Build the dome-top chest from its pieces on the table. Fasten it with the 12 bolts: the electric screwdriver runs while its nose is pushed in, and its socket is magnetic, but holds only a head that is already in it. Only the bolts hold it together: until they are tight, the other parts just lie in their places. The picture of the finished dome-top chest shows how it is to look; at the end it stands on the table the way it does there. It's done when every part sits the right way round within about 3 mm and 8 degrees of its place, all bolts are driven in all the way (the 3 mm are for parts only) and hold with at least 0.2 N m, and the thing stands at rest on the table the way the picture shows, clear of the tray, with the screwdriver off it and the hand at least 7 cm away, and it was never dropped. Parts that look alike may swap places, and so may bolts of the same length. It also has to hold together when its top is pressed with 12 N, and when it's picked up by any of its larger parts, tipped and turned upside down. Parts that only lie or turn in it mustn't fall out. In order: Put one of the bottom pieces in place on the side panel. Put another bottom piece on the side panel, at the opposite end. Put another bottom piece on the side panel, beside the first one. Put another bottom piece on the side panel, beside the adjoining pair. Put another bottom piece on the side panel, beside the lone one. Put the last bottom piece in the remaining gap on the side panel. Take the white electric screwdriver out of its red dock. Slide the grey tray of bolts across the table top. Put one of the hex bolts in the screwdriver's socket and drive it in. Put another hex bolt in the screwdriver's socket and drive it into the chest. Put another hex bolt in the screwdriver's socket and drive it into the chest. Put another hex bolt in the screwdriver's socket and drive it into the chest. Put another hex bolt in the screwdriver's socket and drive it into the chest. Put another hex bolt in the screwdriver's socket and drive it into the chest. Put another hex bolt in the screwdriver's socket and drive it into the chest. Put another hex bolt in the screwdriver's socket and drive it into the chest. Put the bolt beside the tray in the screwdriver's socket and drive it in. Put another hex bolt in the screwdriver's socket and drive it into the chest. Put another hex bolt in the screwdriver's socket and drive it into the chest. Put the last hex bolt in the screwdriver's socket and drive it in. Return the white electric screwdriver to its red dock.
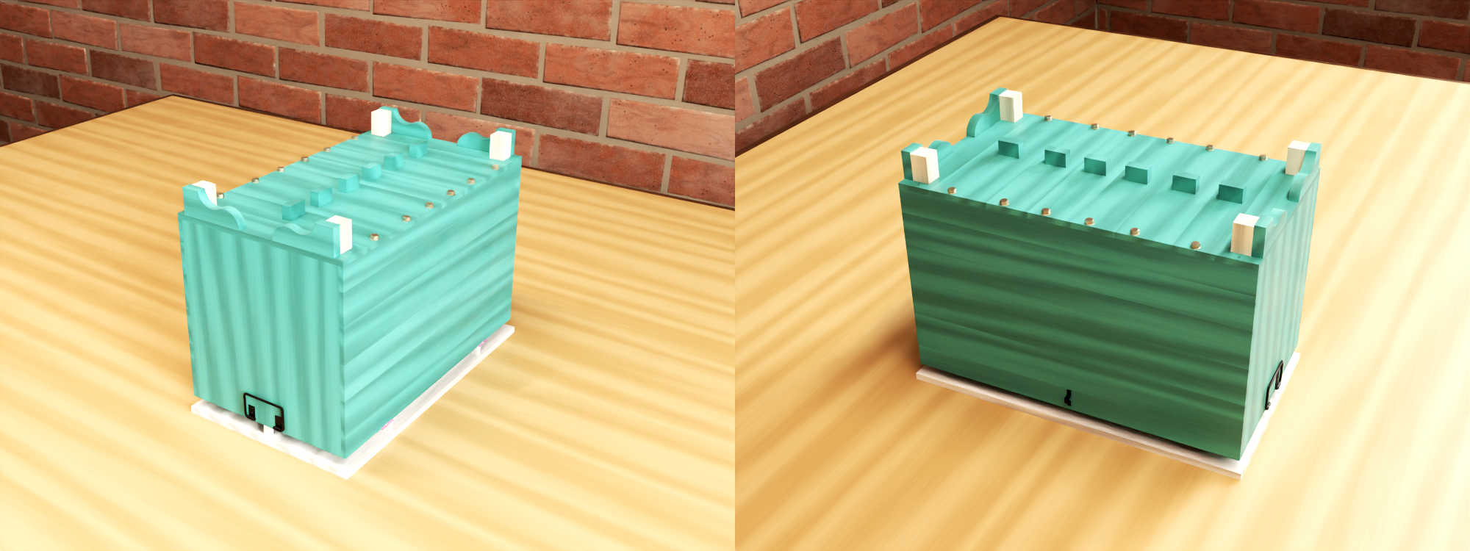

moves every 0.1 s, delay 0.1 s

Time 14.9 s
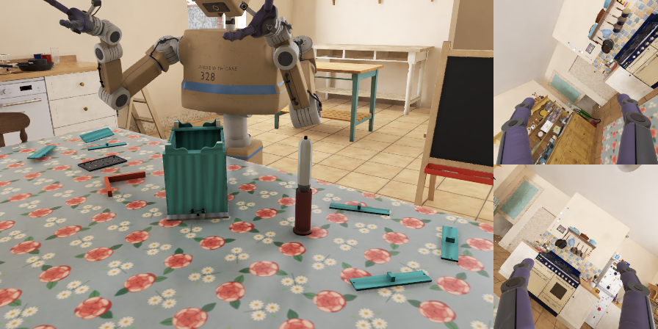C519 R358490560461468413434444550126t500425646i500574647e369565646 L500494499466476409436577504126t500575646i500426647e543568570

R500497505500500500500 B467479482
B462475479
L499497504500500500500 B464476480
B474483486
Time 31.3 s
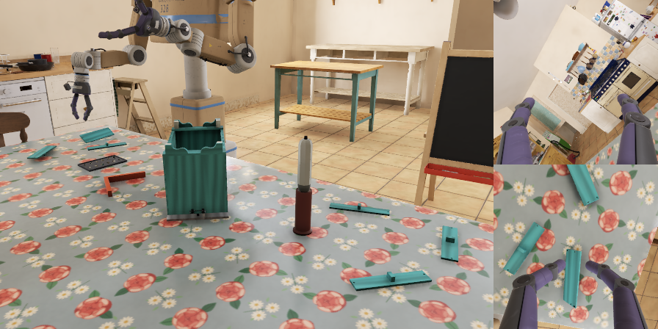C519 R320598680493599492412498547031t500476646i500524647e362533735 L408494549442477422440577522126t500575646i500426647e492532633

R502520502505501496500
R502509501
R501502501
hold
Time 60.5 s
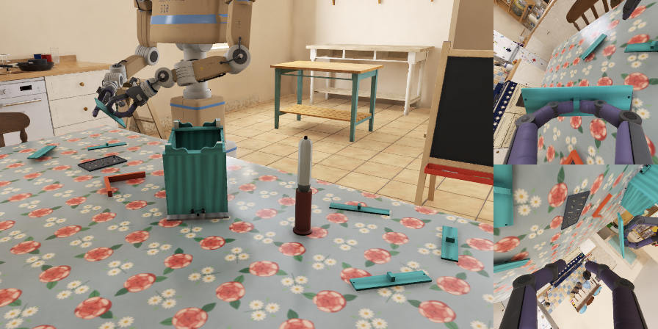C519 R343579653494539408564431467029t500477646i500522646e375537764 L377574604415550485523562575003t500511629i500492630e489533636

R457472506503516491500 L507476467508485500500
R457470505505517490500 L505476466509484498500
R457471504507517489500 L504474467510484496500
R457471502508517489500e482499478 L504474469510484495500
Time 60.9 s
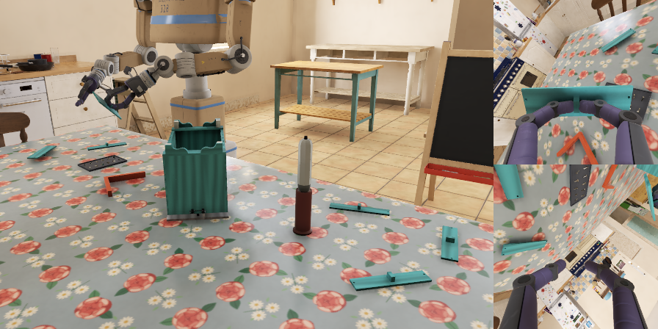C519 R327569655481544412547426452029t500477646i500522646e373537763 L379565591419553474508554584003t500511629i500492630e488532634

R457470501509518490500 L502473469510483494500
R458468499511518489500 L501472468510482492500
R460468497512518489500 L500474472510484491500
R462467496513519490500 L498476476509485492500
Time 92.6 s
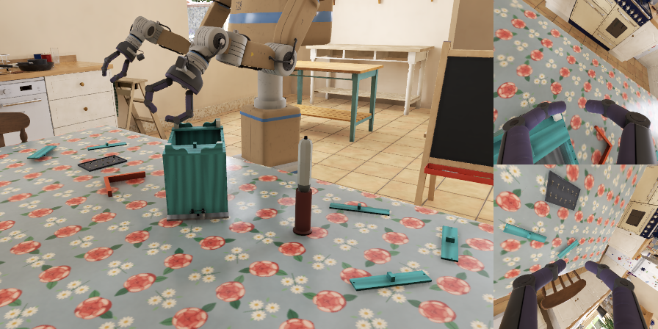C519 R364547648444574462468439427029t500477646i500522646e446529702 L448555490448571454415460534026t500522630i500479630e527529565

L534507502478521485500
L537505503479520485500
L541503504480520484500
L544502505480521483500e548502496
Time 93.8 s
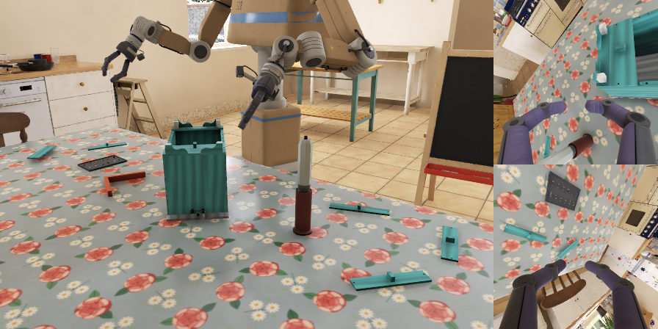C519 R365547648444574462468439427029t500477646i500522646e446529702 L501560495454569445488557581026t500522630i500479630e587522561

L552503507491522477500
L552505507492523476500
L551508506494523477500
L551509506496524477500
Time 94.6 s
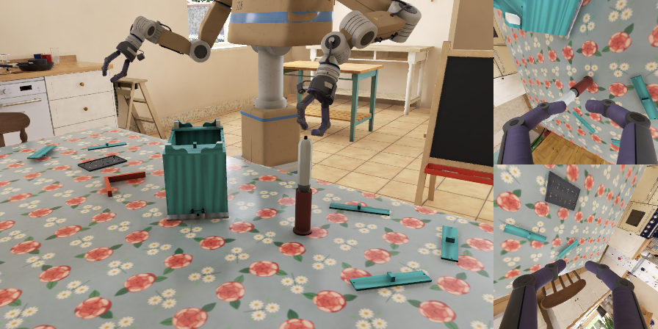C519 R365547648444574462468439427029t500477646i500522646e446529702 L540567500468585459568551553026t500522630i500479630e608500559

L543524505504527480500e498498495
L540527506505527481500
L537532505507527483500
L535538504508527484500
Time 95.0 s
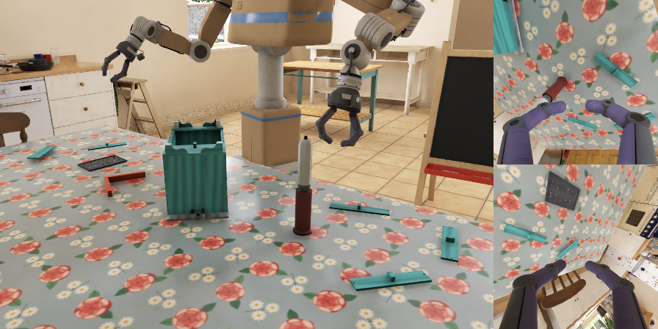C519 R365547648444574462468439427029t500477646i500522646e446529702 L559579503481595475595524519026t500522630i500479630e608496556

L530543504509525486500
L523545504508523489500
L518548504507520491500
L513550504507517492500
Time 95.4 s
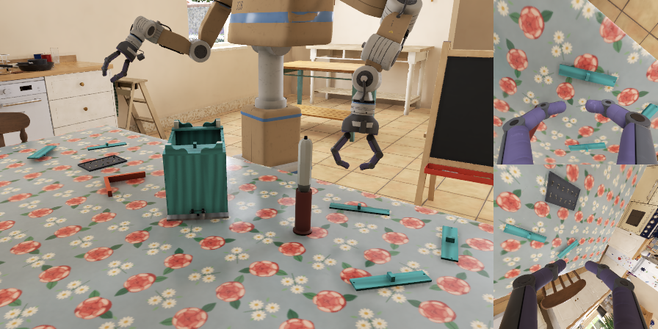C519 R365547648444574462468439427029t500477646i500522646e446529702 L570598504493599492599506486026t500522630i500479630e600498546

L508544502505513494500
L504535501504509496500
L502525502502505498500
L501517502
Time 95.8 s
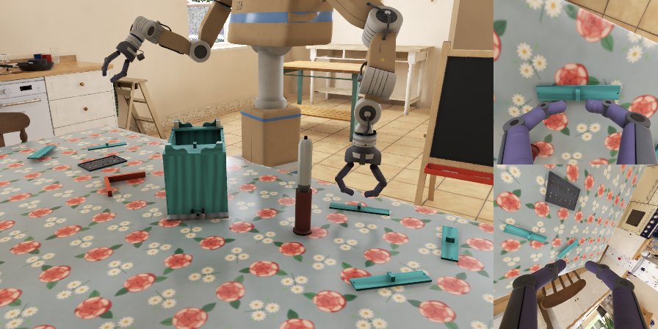C519 R365547648444574462468439427029t500477646i500522646e446529702 L573616505499600501595502470026t500522630i500479630e586508542

L501508502499500499500
hold
hold
hold
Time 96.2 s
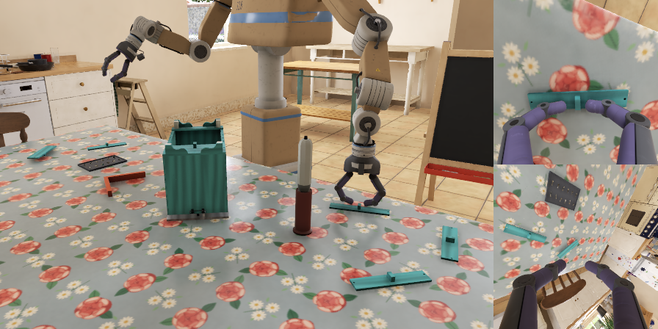C519 R365547648444574462468439427029t500477646i500522646e446529702 L573620505499600500595501469026t500522630i500479630e584510542

hold
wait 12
L501500501
L502502500
L502502500
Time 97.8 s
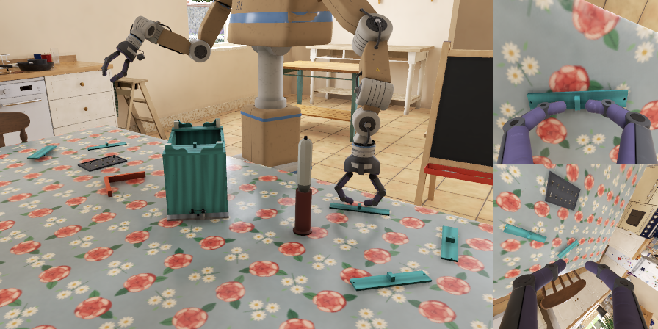C519 R365547648444574462468439427029t500477646i500522646e446529702 L574620505500600500595500469026t500522630i500479630e583511542

L501502501
L501503501
L501503501
L500501501
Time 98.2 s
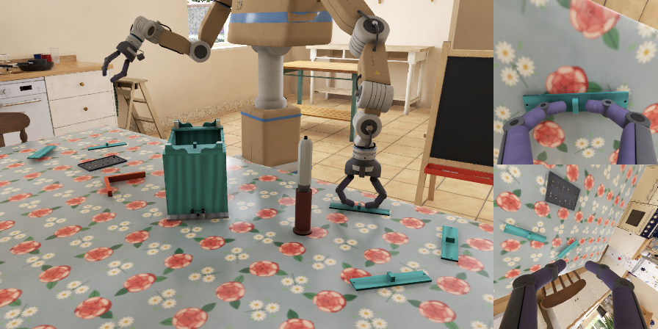C519 R365547648444574462468439427029t500477646i500522646e446529702 L574622504499600500595501469026t500522630i500479630e580512542

L500498501
Lt500500501
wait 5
Lt500497500i500503500
Lt500495500i500504500
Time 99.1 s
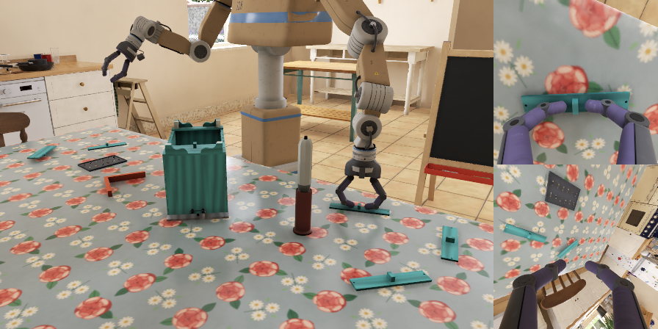C519 R365547648444574462468439427029t500477646i500522646e446529702 L574622504500600500595500469025t500521630i500480630e580512542

Li500505500
Lt500497500i500504500
Lt500498500i500504500
Lt500498500i500504500
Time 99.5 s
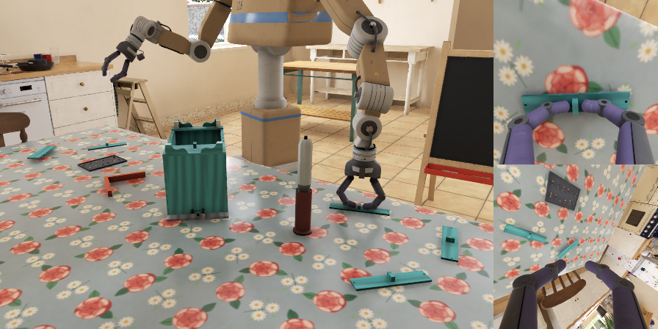C519 R365547648444574462468439427029t500477646i500522646e446529702 L574622504500600500595500469015t500516630i500484630e580512542

Lt500497500i500504500
Lt500497500i500504500
L501498501t500496500i500504500
Li500505500
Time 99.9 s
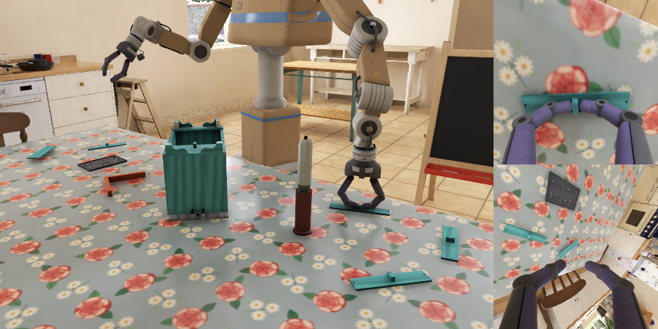C519 R365547648444574462468439427029t500477646i500522646e446529702 L574622504499600500595501469007t500512630i500489630e580512542

Lt500496500i500499500
Lt500500499i500501499
Lt500499498i500504497
Lt500498497i500509495
Lt500497498i500508496
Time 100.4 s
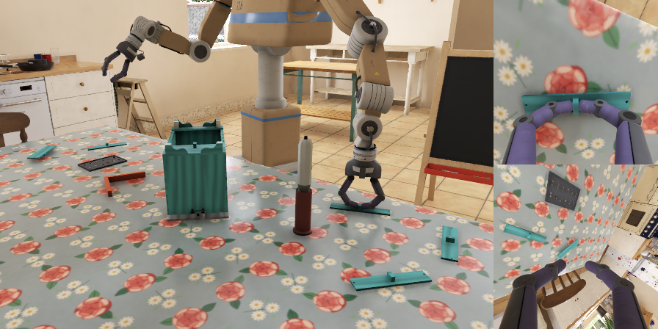C519 R365547648444574462468439427029t500477646i500522646e446529702 L574622504499600500595500469005t500511629i500490630e580512542

Lt500496498
hold
hold
hold
hold
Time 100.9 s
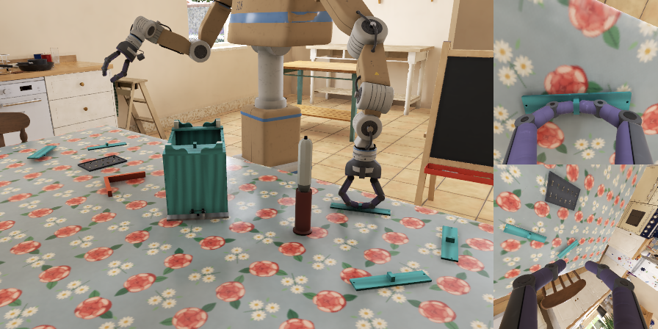C519 R365547648444574462468439427029t500477646i500522646e446529702 L574622504500600500595500469003t500511629i500491629e580512542

hold
hold
hold
Lt500496498
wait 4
L499491501
L496482501498500502500
L486473502496500504500
L474468505495500506500
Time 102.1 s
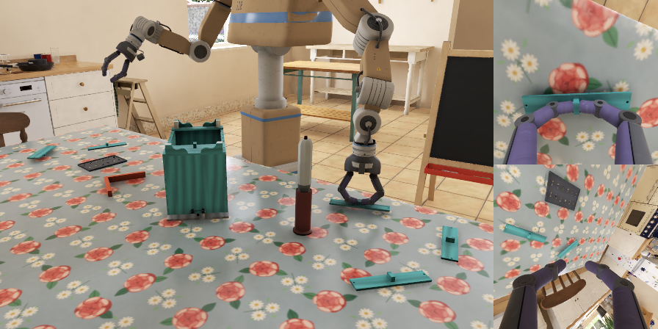C519 R365547648444574462468439427029t500477646i500522646e446529702 L572616504497600497595502470003t500511629i500491629e588508543

L463465504495500507500
L459466503495500508500
L457468502496500508500
L456470503496500507500
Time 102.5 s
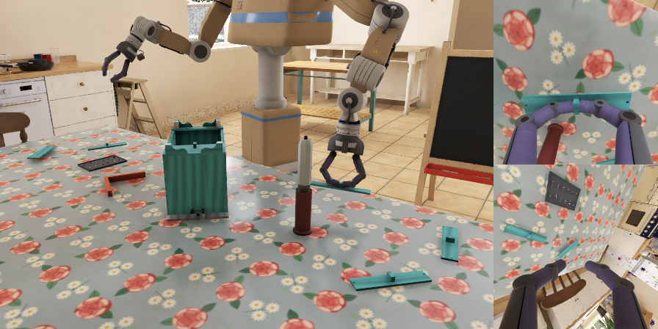C519 R365547648444574462468439427029t500477646i500522646e446529702 L555603505488599490595509469003t500511629i500491629e595502545

L456472503496500507500
L454473502495500507500
L454473501495500507500
L454473502496500506500
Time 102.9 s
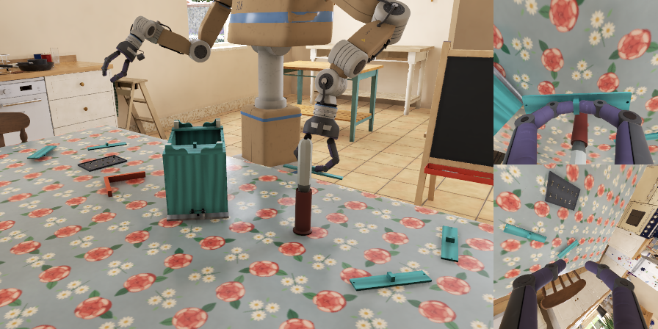C519 R365547648444574462468439427029t500477646i500522646e446529702 L536592505479596483594515469003t500511629i500491629e594502543

L453472501496500506500
L454472501496500506500
L454473502495500507500
L454473502495500507500
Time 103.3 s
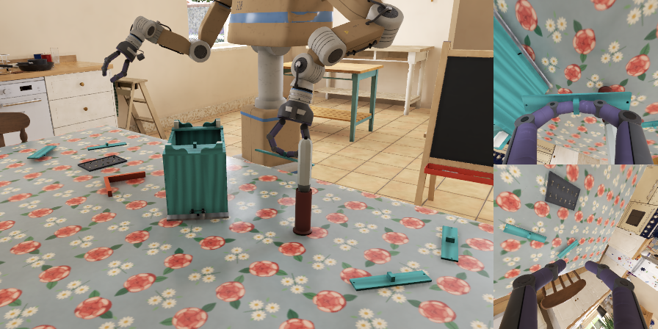C519 R365547648444574462468439427029t500477646i500522646e446529702 L519583504473594478593520468003t500511629i500491629e589504541

L455475501496500506500
L455476501496501506500
L455475501496501506500
L455474501495500506500
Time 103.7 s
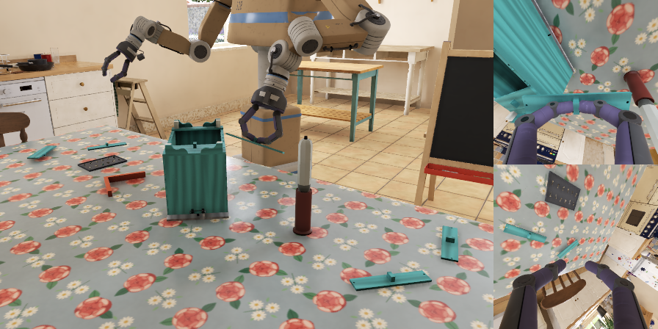C519 R365547648444574462468439427029t500477646i500522646e446529702 L500573504465589472591525466003t500511629i500491629e580507538

L455473501495500507500
L453471501495500507500
L454471500495500506500
L455472499495500506500
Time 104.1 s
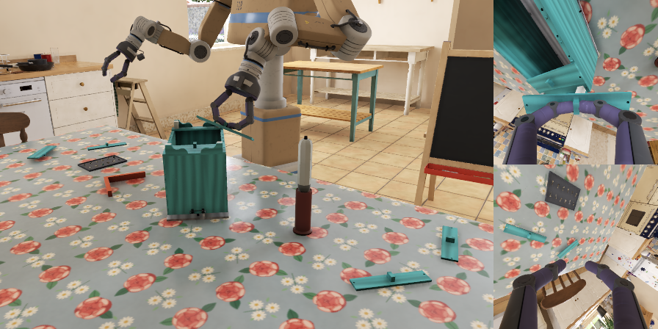C519 R365547648444574462468439427029t500477646i500522646e446529702 L479561503457583466588531464003t500511629i500491629e563511535

L457473498495500507500
L459473497495500507500
L468476497495500506500
L478481497496500505500
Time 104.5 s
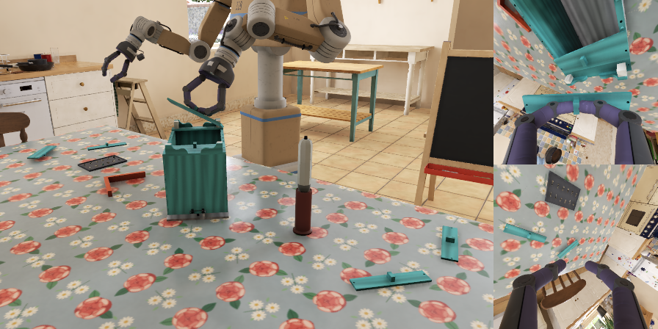C519 R365547648444574462468439427029t500477646i500522646e446529702 L462551501450577460585536462003t500511629i500491629e551512535

L489487498497500504500
hold
hold
hold
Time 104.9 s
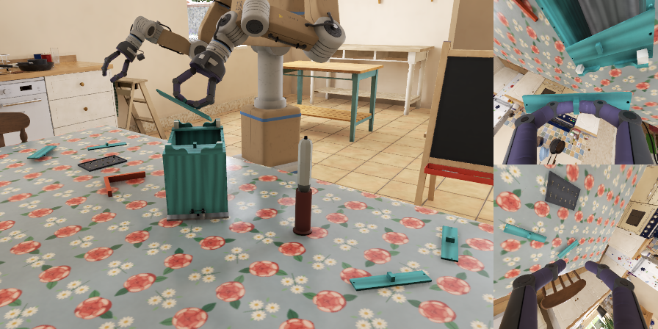C519 R365547648444574462468439427029t500477646i500522646e446529702 L459548500447574458584538461003t500511629i500491629e550512534

hold
hold
hold
hold
hold
hold
hold
hold
hold
Li500506497
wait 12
L499501501502497502500
L498506501505493505500
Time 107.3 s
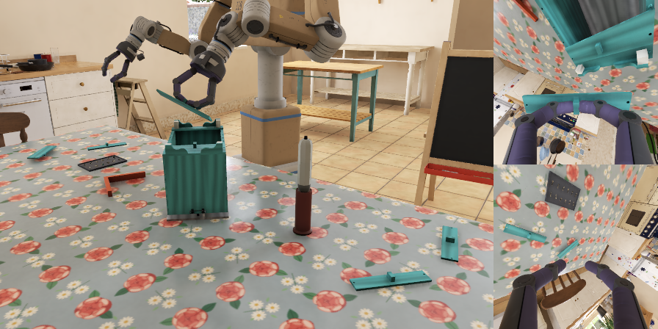C519 R365547648444574462468439427029t500477646i500522646e446529702 L459548500447574458584539463003t500511629i500491629e550512535

L497510502508487510500
L497511505511482514500
L498509509513480516500
L499505512514479518500
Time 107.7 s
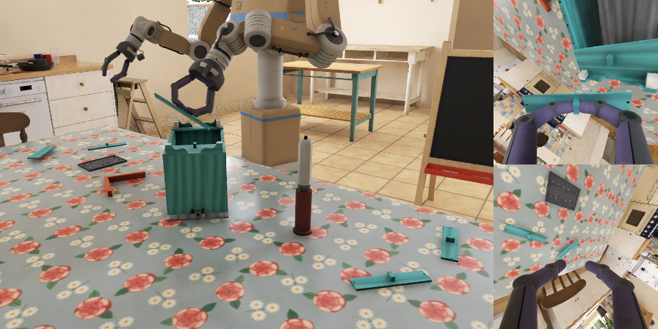C519 R365547648444574462468439427029t500477646i500522646e446529702 L457553501444571457581557488003t500511629i500491629e553518540

L500502515516478518500
L501501516517477518500
L501500517517478517500
L502499519518478517500i500506498
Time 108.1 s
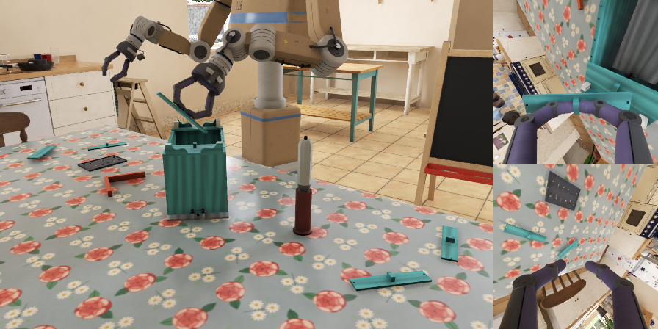C519 R365547648444574462468439427029t500477646i500522646e446529702 L457554506441567456565572522003t500511629i500491629e555523547

L501498520518479517500
L501498519519479515500t500495498
L501498518520479514500i500507497
L501497519520479513500
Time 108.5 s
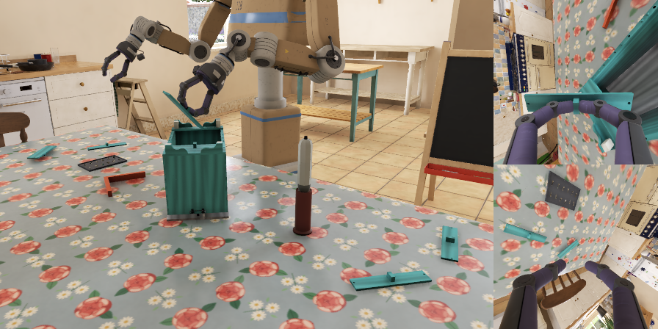C519 R365547648444574462468439427029t500477646i500522646e446529702 L457554515439566456532571562003t500511629i500491630e555532561

L501496519521478512500
L502497520522478511500
L502497519522478510500
L502497520522477508500
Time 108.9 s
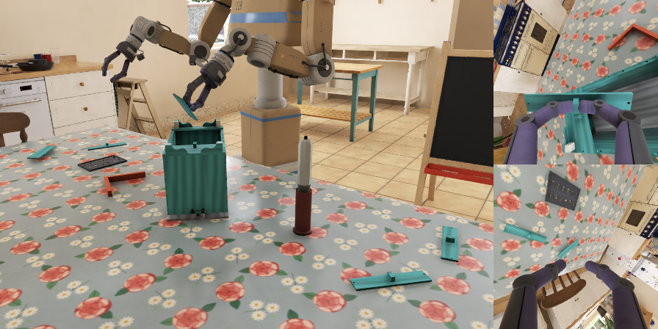C519 R365547648444574462468439427029t500477646i500522646e446529702 L458554523442570458499551586003t500511629i500491630e550536574

L502497520522477506500
L502497520522477505500
L502499519522476504500
L502499519521476502500
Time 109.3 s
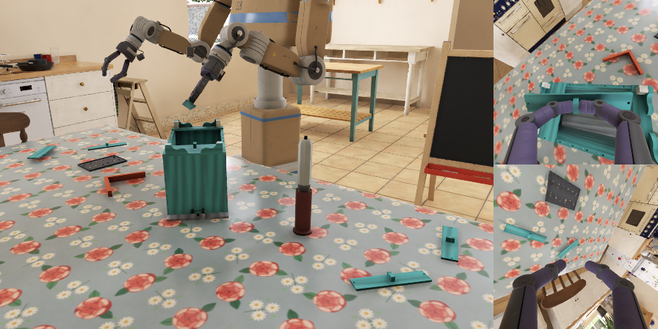C519 R364547648444574462468439427029t500477646i500522646e446529702 L458554531449578464465520592003t500511629i500491630e545537578

L502499518521476500500
L502499518521475499500
L502501517520475497500i500508496
L502502517520475496500
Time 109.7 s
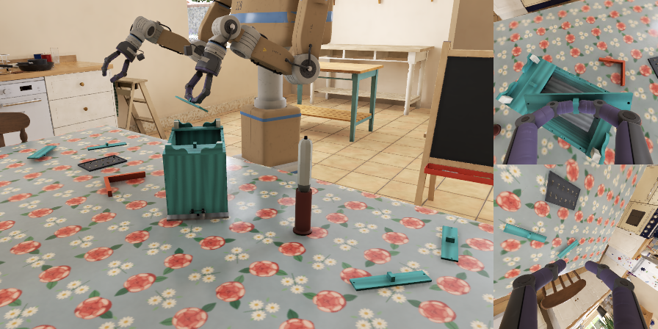C519 R364547648444574462468439427029t500477646i500522646e446529702 L459554538458586470439498579003t500511629i500491630e541535575

L502503517519474495500
L502505516518474494500
L502508513517473492500
L501510513516473491500
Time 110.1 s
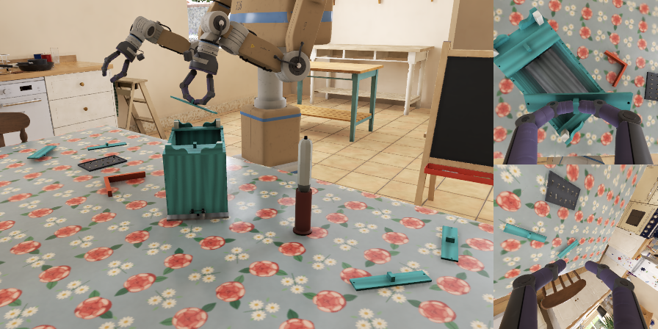C519 R364547648444574462468439427029t500477646i500522646e446529702 L460557545474595482414485549003t500511629i500491630e533533572

L500513513514473490500
L501517513514472489500
L502521510512474488500
L502524506509478489500
